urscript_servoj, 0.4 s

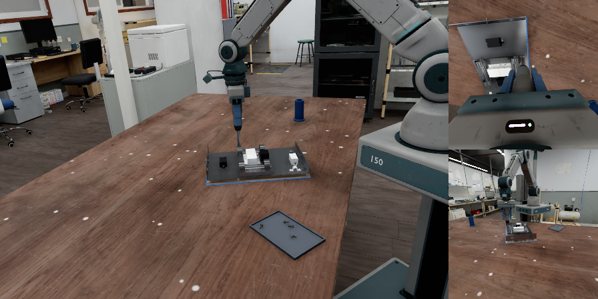R joints 68 41 4 93 -4 46 -32, 291 -504 135, 0 0 -100, -51 -86 0, 34. Torso joints 524. Base. Camera 864 394 497, -45 -80 -40, -85 52 -7
servoj([1.1934, 0.7200, 0.0764, 1.6261, -0.0736, 0.8041, -0.5503])
rq_move(176)
set_torso([0.524])
set_base([0.000, 0.000, 0.0000])

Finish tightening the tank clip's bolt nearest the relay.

servoj([1.1936, 0.7237, 0.0761, 1.6283, -0.0735, 0.7968, -0.5495])
rq_move(255)
set_base([0.000, 0.000, 0.0002])
